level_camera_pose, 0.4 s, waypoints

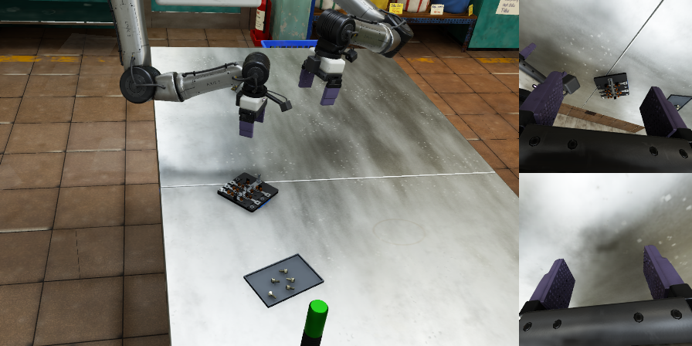R 48 793 1345, 1 100 0, -32 0 -95, 84. L 206 637 1275, -13 99 -7, 49 0 -87, 94. Base. Camera 867, 5 58 81, 100 -9 0
R512698586501600500468500405084 L551659569487599493549500413094 B500500500

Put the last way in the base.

R510698596500600500471500404084 B498500500
